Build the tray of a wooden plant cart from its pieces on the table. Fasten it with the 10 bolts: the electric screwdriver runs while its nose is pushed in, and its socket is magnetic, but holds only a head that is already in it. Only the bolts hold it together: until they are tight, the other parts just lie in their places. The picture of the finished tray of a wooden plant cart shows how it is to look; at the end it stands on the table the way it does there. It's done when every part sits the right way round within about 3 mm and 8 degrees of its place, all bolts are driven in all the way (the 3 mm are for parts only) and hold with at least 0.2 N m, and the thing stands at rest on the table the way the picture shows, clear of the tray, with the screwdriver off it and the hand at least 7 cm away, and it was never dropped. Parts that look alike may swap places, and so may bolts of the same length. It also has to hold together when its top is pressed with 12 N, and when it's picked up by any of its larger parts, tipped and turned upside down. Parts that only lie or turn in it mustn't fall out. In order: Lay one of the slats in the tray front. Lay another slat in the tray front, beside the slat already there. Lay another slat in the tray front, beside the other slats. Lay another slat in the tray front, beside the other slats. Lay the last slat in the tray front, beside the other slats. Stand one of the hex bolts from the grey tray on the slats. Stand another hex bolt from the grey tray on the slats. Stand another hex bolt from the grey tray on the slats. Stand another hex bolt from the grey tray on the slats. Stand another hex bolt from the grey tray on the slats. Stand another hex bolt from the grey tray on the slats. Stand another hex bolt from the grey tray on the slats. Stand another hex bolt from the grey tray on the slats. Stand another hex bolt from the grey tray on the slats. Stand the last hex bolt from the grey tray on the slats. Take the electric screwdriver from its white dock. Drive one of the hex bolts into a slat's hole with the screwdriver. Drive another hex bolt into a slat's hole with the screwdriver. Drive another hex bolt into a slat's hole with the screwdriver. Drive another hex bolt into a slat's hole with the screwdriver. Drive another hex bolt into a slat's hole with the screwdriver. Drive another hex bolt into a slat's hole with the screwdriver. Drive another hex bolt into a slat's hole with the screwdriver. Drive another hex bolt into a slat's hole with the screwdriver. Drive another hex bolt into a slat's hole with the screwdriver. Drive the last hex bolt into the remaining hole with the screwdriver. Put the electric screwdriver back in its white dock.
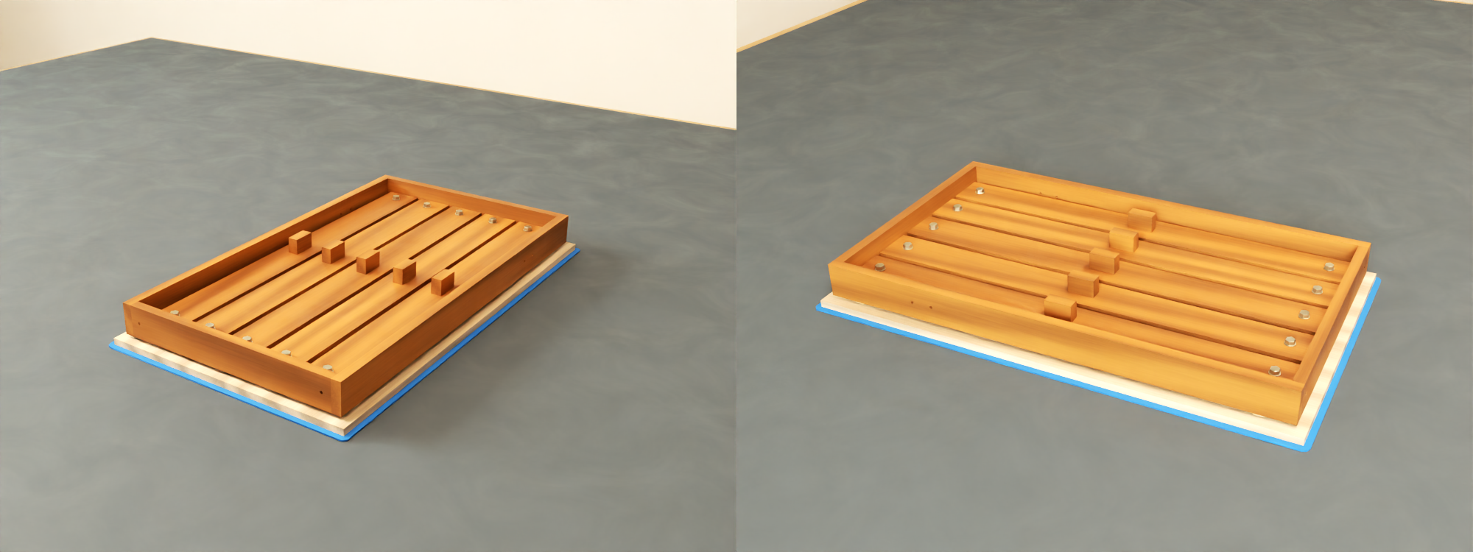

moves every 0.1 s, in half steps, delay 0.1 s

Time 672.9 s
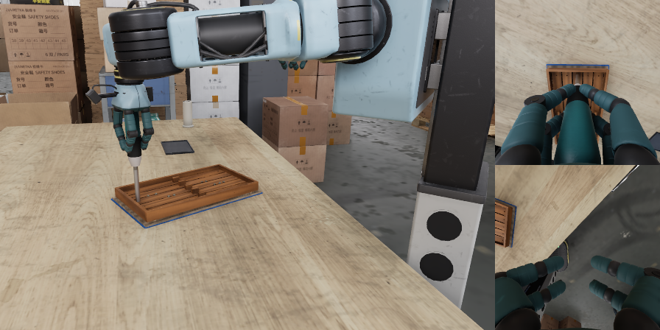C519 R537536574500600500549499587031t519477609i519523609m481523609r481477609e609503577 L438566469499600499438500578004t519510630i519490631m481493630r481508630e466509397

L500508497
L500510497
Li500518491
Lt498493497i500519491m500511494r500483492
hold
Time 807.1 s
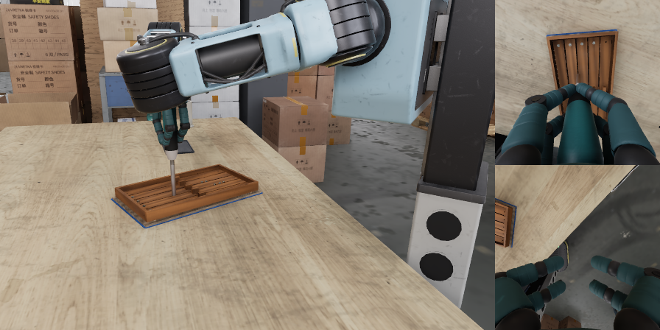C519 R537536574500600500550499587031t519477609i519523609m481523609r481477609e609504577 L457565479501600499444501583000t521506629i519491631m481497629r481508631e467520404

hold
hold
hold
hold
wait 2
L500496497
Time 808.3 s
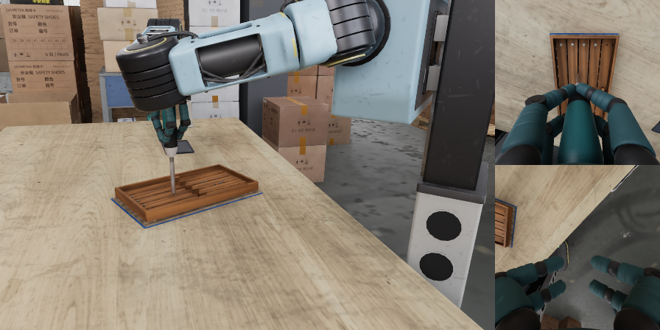C519 R537536574500600500550499587031t519477609i519523609m481523609r481477609e609504577 L457563479501600499438501579000t521506629i519491631m481497629r481508631e467520404

L506464500
L506470500
L506480500
hold
hold
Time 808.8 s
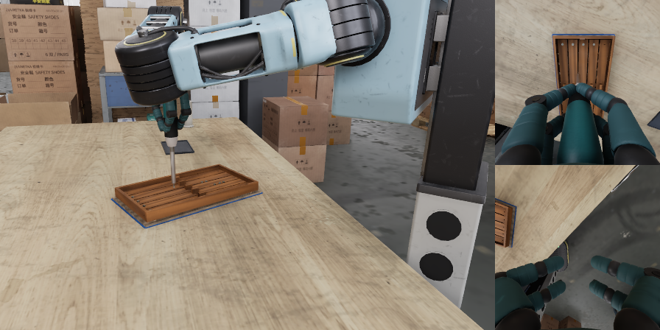C519 R537536574500600500550499587031t519477609i519523609m481523609r481477609e609504577 L458557479501600499438501579000t521506629i519491631m481497629r481508631e466518405

L502496499
hold
hold
hold
hold
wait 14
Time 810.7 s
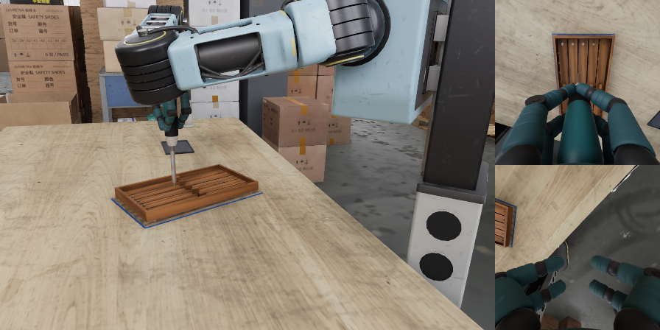C519 R537536574500600500550499587031t519477609i519523609m481523609r481477609e609504577 L458557480501600499438501579000t521505629i519491630m481497629r481508631e466518405

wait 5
L497496497
L487496498
L470496499
L448498501
L428498502
L410498504
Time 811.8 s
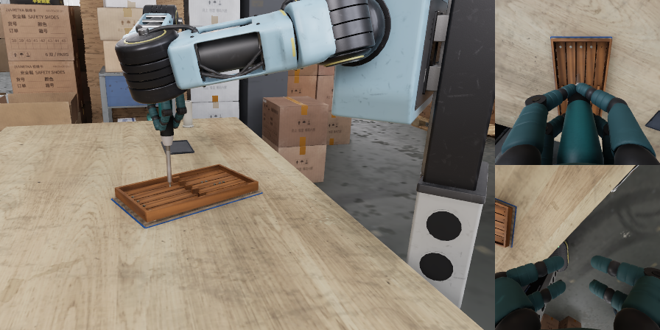C519 R537536574500600501550499587031t519477609i519523609m481523609r481477609e609504577 L454557480501600499438501579000t521505629i519491630m481497629r481508631e466517406

L403498502
L403498502500498503500
L411496501
L429498501
L450498501
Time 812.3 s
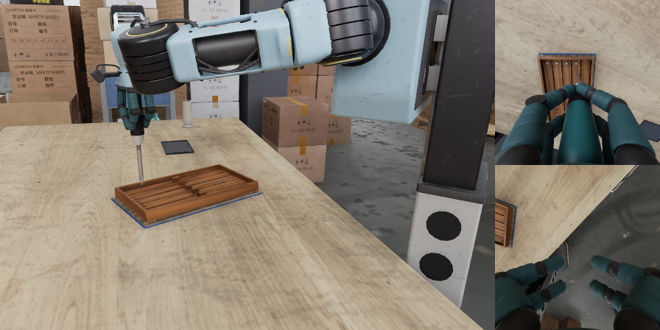C519 R536536574500600501549499587031t519477609i519523609m481523609r481477609e609504577 L436557481502600499438502578000t521505629i519491630m481497629r481508631e466514412

L473498500
hold
hold
hold
hold
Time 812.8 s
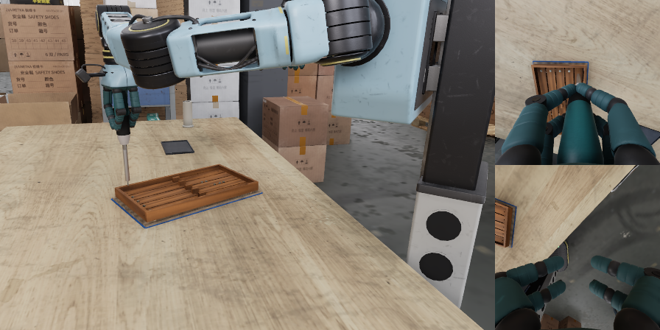C519 R537536574500600501549499587031t519477609i519523609m481523609r481477609e609504577 L430557482501600499438501578000t521505629i519491630m481497629r481508631e466513415

hold
hold
hold
hold
hold
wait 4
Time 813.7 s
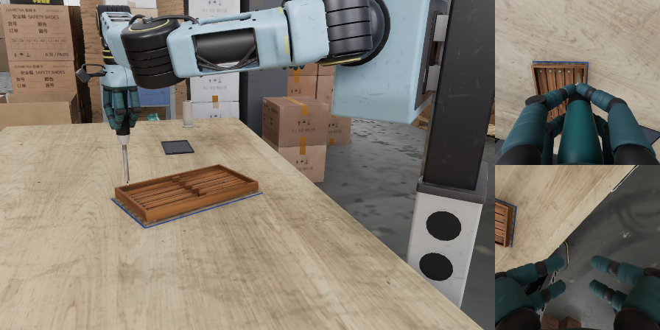C519 R537536574500600500550499587031t519477609i519523609m481523609r481477609e609504577 L430557482500600499438501578000t521505629i519491630m481497629r481508631e466513415

hold
hold
hold
hold
hold
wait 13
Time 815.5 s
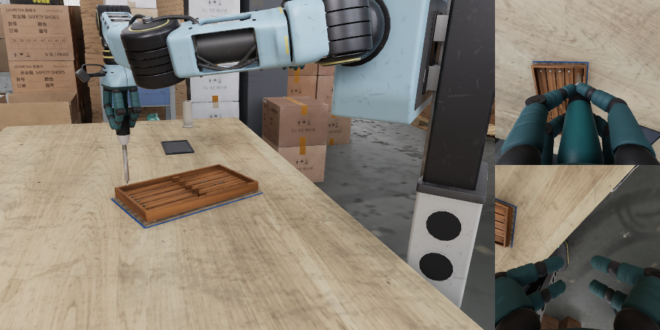C519 R537536574500600500550499587031t519477609i519523609m481523609r481477609e609504577 L430557482500600499438501578000t521505629i519491630m481497629r481508631e466513415

hold
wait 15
L500498497
L499504496
L498510494502500499500
L498514494
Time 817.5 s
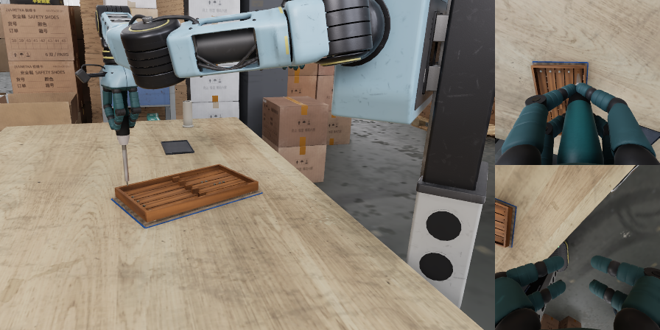C519 R537536574500600500550499587031t519477609i519523609m481523609r481477609e609504577 L429558482500600499438501578000t521505629i519491630m481497629r481508631e466513415

L499516496
L502514496
L503512497
L503508497
L502506499
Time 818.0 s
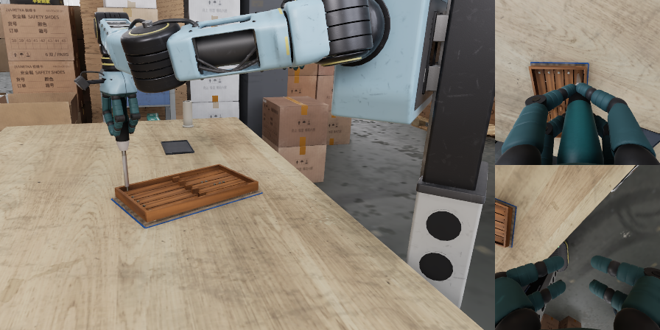C519 R537536574500600500550499587031t519477609i519523609m481523609r481477609e609504577 L429561481501600500438501578000t521505629i519491630m481497629r481508631e466515414

hold
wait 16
L500498497
hold
hold
hold
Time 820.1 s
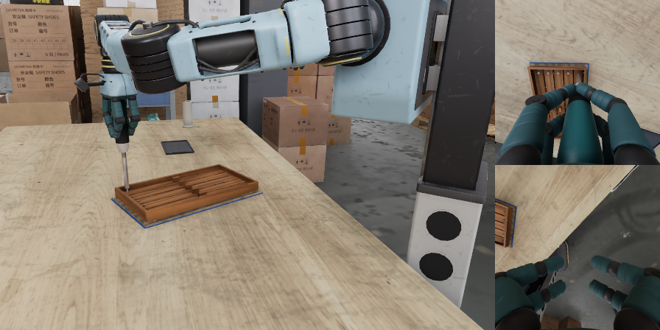C519 R537536574500600500550499587031t519477609i519523609m481523609r481477609e609504577 L429562481501600500438501578000t521505629i519491630m481497629r481508631e466515414

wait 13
L502502496
L502504496
L502508496
hold
L500508497
hold
hold
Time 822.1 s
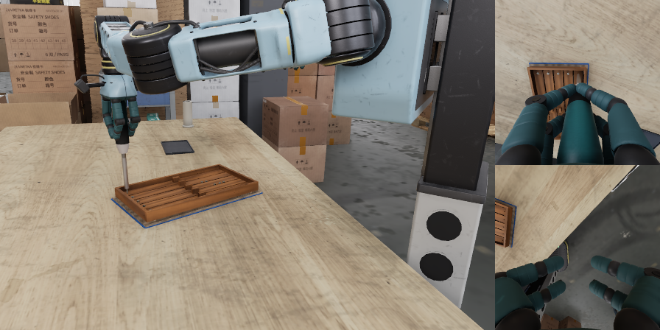C519 R537536574500600500550499587031t519477609i519523609m481523609r481477609e609504577 L429563481501600500438501578000t521505629i519492630m481497629r481508631e466515414

hold
hold
hold
hold
hold
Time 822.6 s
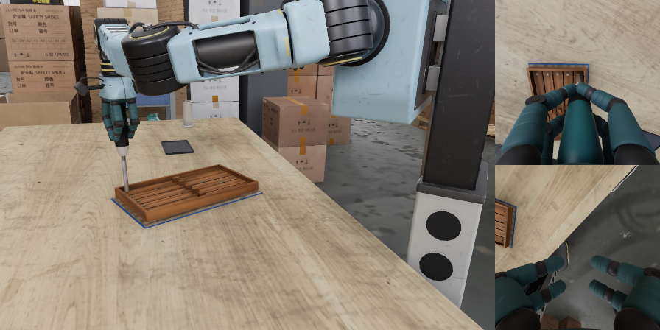C519 R536536574501600500549499587031t519477609i519523609m481523609r481477609e609504577 L429564481501600499438501578000t521505629i519491630m481497629r481508631e466516414

L503498497
L502504499
L502508499
L502510499
L503512497
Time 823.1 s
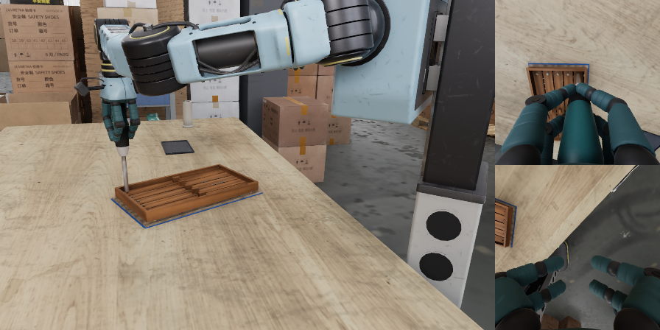C519 R537536574500600501550499587031t519477609i519523609m481523609r481477609e609504577 L429564481501600500438501578000t521505629i519491630m481497629r481508631e466516414

hold
hold
hold
hold
hold
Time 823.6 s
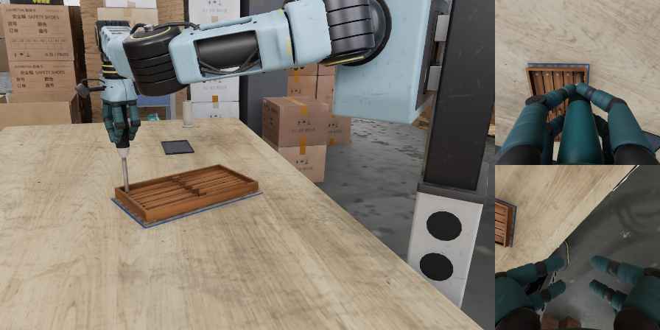C519 R537536574500600500550499587031t519477609i519523609m481523609r481477609e609504577 L429565481501600499438501578000t521505629i519491630m481497629r481508631e466516414

L500508497
hold
hold
hold
L502508499
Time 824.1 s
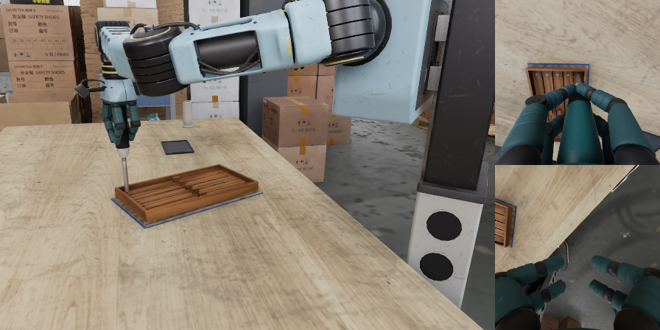C519 R537536574500600500550499587031t519477609i519523609m481523609r481477609e609504577 L429565481501600500438501578000t521505629i519491630m481497629r481508631e466516414

hold
hold
hold
L500508497
hold
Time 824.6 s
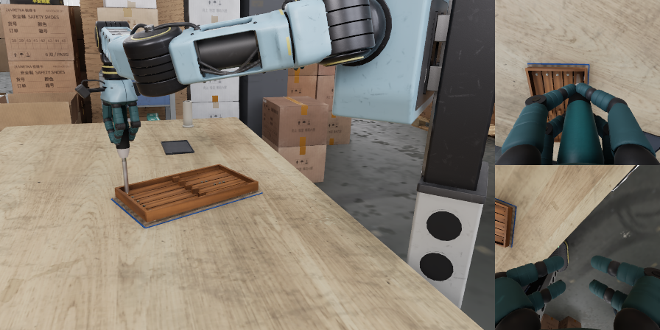C519 R537536574500600500549499587031t519477609i519523609m481523609r481477609e609504577 L429565481501600499438501578000t521505629i519491630m481497629r481508631e466516415

hold
hold
L500508497
hold
L502508499
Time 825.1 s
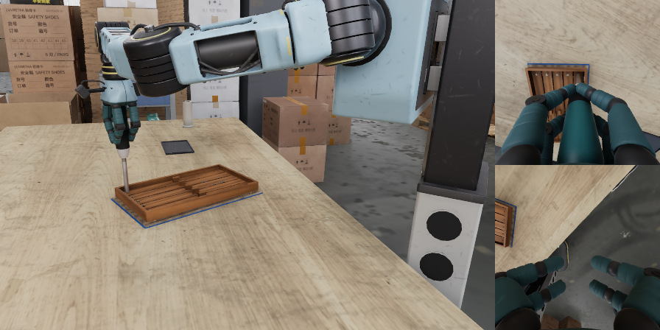C519 R537536574500600500550499587031t519477609i519523609m481523609r481477609e609504577 L429566481501600499438501578000t521505629i519491630m481497629r481508631e466516415

hold
L502508499
hold
L500508497
hold
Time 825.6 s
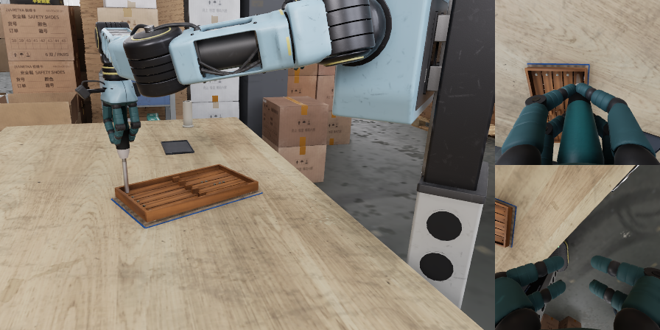C519 R537536574500600500550499587031t519477609i519523609m481523609r481477609e609504577 L429566481501600499438501578000t521505629i519491630m481497629r481508631e466517415

L500508497
hold
hold
L500508497
hold
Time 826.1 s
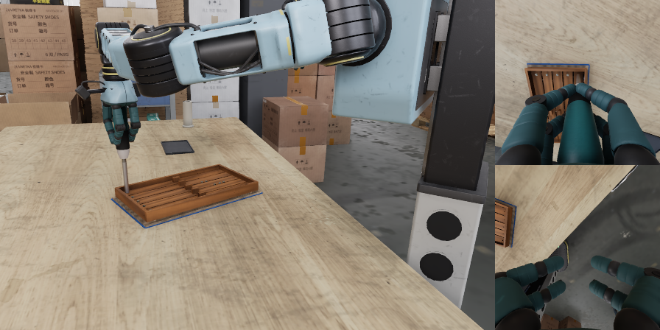C519 R537536574500600500550499587031t519477609i519523609m481523609r481477609e609504577 L429566481501600499438501578000t521505629i519491630m481497629r481508631e466517415

hold
L500508497
hold
hold
L502508499
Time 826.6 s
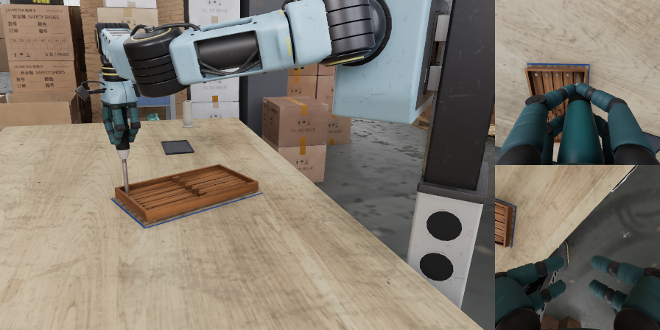C519 R537536574500600500550499587031t519477609i519523609m481523609r481477609e609504577 L429566481501600499438501578000t521505629i519491630m481497629r481508631e466517415

hold
hold
L500508497
hold
L500508497
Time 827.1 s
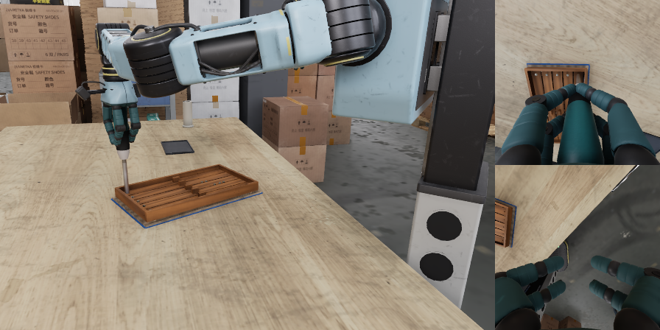C519 R537536574500600500550499587031t519477609i519523609m481523609r481477609e609504577 L429566481501600499437501578000t521504628i519491631m481497628r481508631e466517415

hold
hold
hold
hold
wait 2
Le499484498
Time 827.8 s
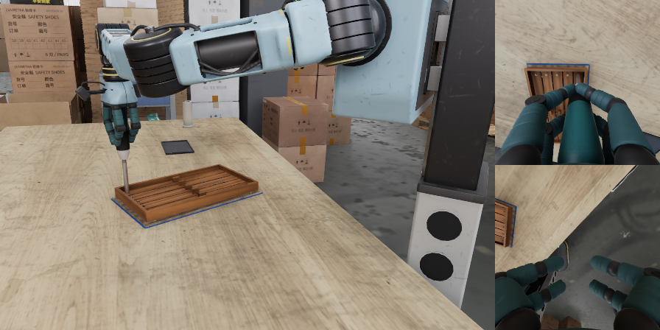C519 R537536574500600500550499587031t519477609i519523609m481523609r481477609e609504577 L429566481501600499438501578000t521505628i519491630m481497628r481508631e466517415

hold
L500506497
L502500496
L503496497
L502490499
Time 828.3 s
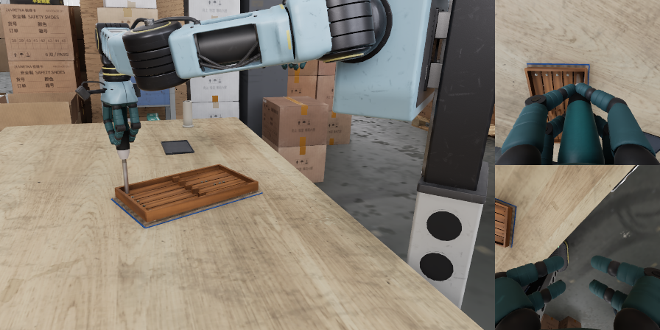C519 R537536574500600501550499587031t519477609i519523609m481523609r481477609e609503577 L429566481501600499438501578000t521505628i519491630m481497628r481508631e466514414

L502488499
L502486499
L503484497
hold
hold
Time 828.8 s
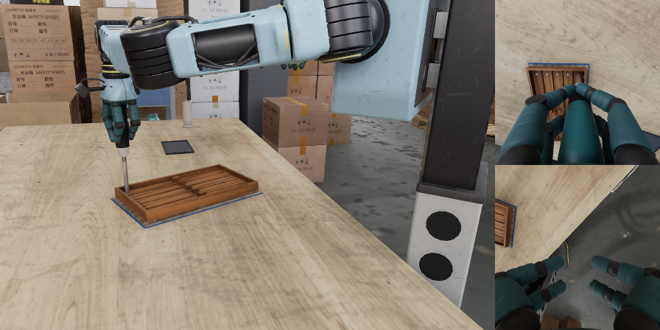C519 R536536574501600500549499587031t519477609i519523609m481523609r481477609e610503577 L429564481501600499438501578000t521505629i519492630m481497628r481508631e466514414

hold
hold
hold
hold
hold
hold
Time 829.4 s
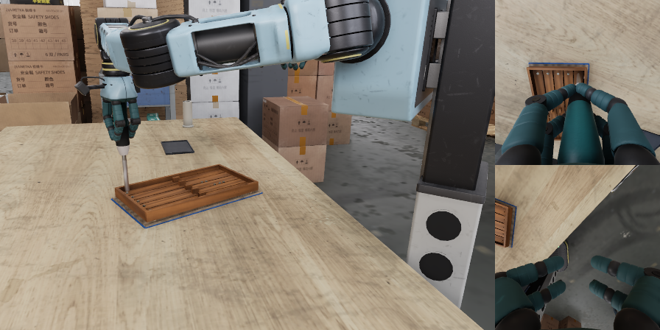C519 R537536574500600500549499587031t519477609i519523609m481523609r481477609e610503577 L429564481501600500438501578000t521505629i519492630m481497628r481508631e466513414

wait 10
L502492499
L500484497
L508474501
L521466506
L541466517
L563472530
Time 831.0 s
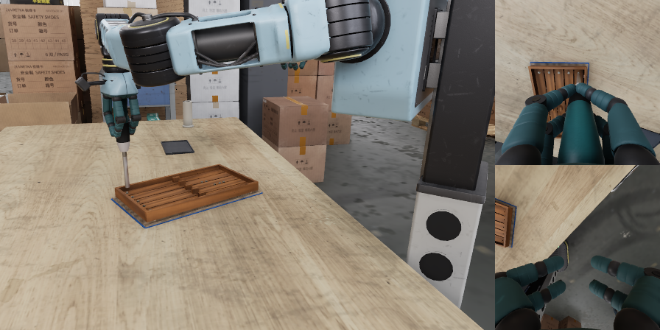C519 R536536574500600500550499587031t519477609i519523609m481523609r481477609e610503577 L430561482501600500438501578000t521505629i519492630m481497628r481508631e466512414

L581480538
L592488542
L596494543
L599496543
L602498546
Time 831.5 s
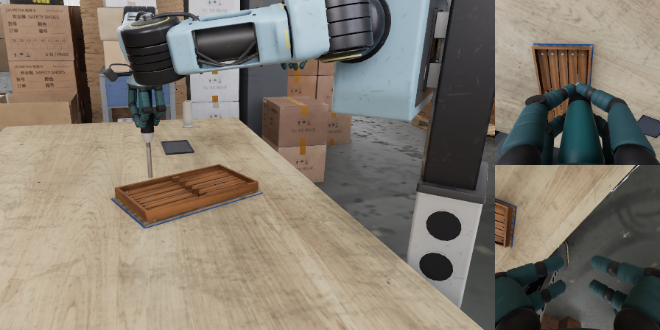C519 R537536574501600500550499587031t519477609i519523609m481523609r481477609e610503577 L444557488500600500438501578000t521505629i519492630m481497628r481508631e466513415

L606498548
L606498548
L600498545
L587496536
L565496526
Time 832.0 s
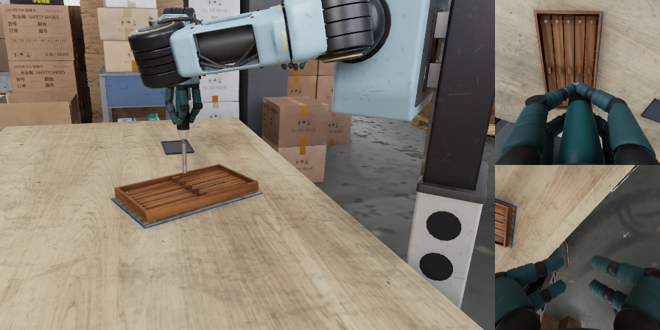C519 R537536574500600500550499587031t519477609i519523609m481523609r481477609e610503577 L464557498500600499437501578000t521505629i519492630m481497628r481508631e467514422

L542496514
L522496504500500500500
L511496501
hold
hold
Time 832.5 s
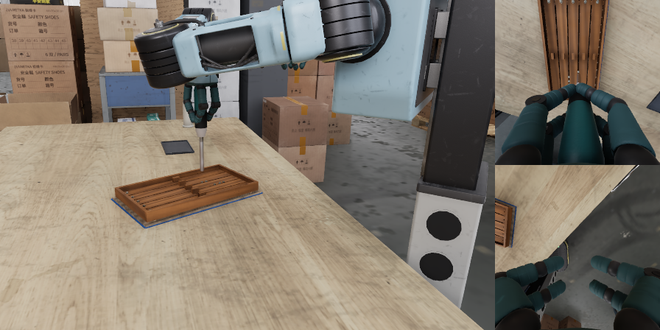C519 R537536574500600500549499587031t519477609i519523609m481523609r481477609e609503577 L473557501500600499438501578000t521505629i519492630m481497628r481508631e468515426

hold
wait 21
L499502496
L499510493
L498518491
L498522491
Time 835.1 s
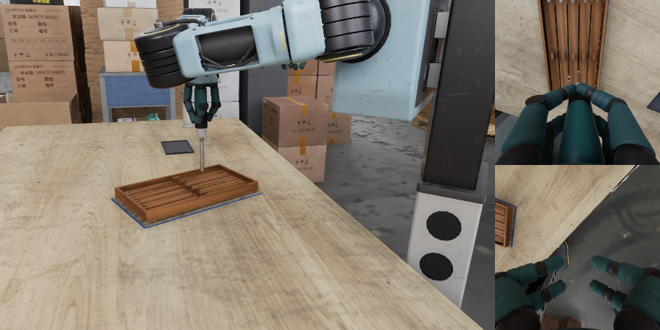C519 R537536574500600500550499587031t519477609i519523609m481523609r481477609e610503577 L473558501501600499438501578000t521505629i519492630m481497628r481508631e468515425

L498522494
L499522496
L500518497
L502514499
L503510497
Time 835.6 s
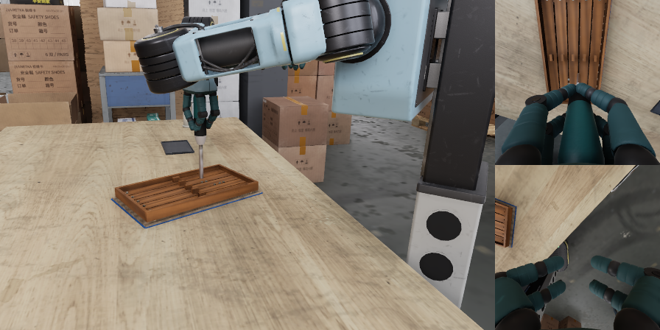C519 R537536574500600500549499587031t519477609i519523609m481523609r481477609e610503577 L472562501501600499438501578000t521505629i519492630m481497628r481508631e468517424

L502508496
L502506496
L502506496
L502504496
hold
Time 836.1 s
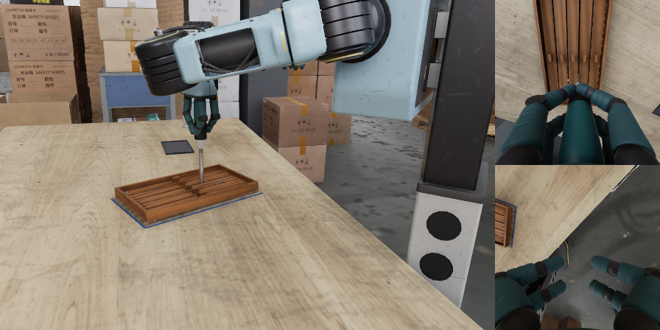C519 R537536574500600500550499587031t519477609i519523609m481523609r481477609e610503577 L472565500500600499438501578000t521505629i519492630m481497628r481508631e468518424

hold
L500502497
hold
hold
hold
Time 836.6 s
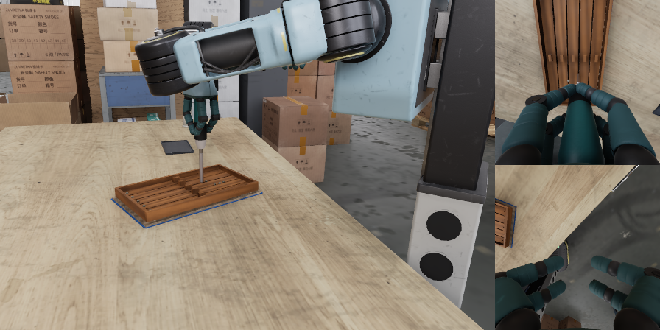C519 R537536574500600500550499587031t519477609i519523609m481523609r481477609e609503577 L472565500500600499438501578000t521505629i519492630m481497628r481508631e468518424

hold
hold
L500502497502510499500
L502500499502528499500
L502500499500552500500
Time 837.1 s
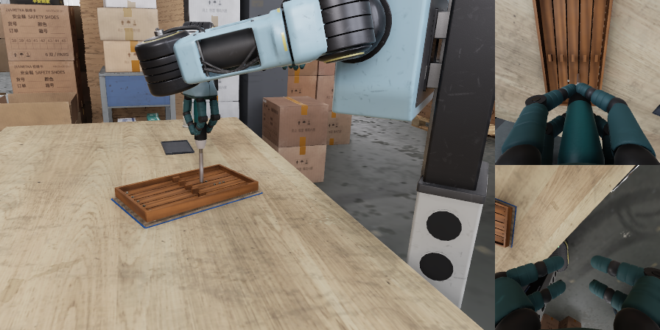C519 R537536574500600500550499587031t519477609i519523609m481523609r481477609e609503577 L472565500501600499438501579000t521505629i519492630m481497628r481508631e468518424

L502500499500576500500
L500500497500594500500
L499500496500606500500
L499500496500608500500
L499500496500604500500
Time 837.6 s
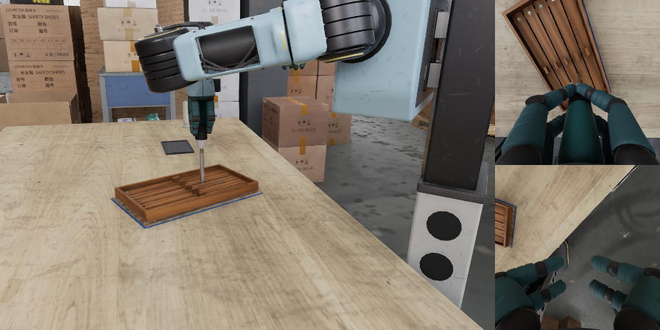C519 R537536574500600500550499587031t519477609i519523609m481523609r481477609e609503577 L473565500501600499482501598000t521505629i519492630m481497628r481508631e468517424

L497500497500588500500
L499498498500568500500
L500498497500534500500
L502498499501492502500
L503498497501450502500
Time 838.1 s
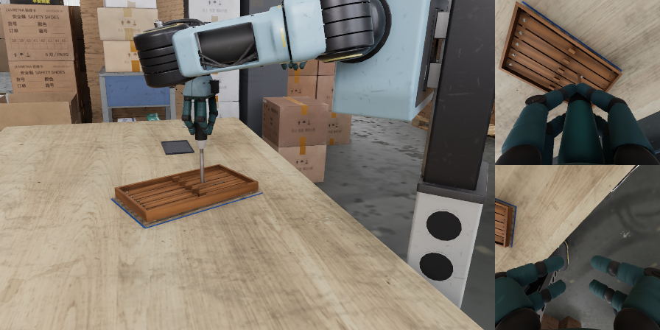C519 R537536574500600500549499587031t519477609i519523609m481523609r481477609e609503577 L472565500500600499536501593000t521505629i519492630m481497628r481508631e468515424

L503498497501414502500
L503500497500390500500
L503500497500378500500
L504498499500380500500
L504498499500394500500
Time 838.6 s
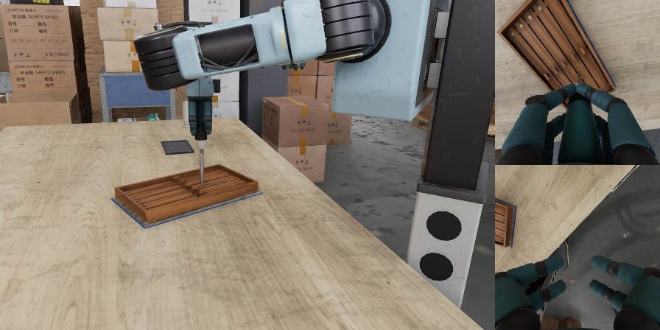C519 R537536574500600500549499587031t519477609i519523609m481523609r481477609e610503577 L473565500500600499485501599000t521505629i519492630m481497628r481508631e468516424

L503498497500420500500
L503498497500452500500
hold
L500498497
hold
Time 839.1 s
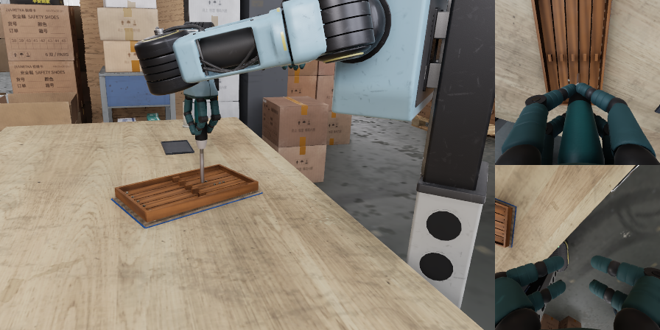C519 R537536574500600500550499587031t519477609i519523609m481523609r481477609e610503577 L473565500501600499439501579000t521505629i519492630m481497628r481508631e468518424

hold
hold
hold
hold
L500500497
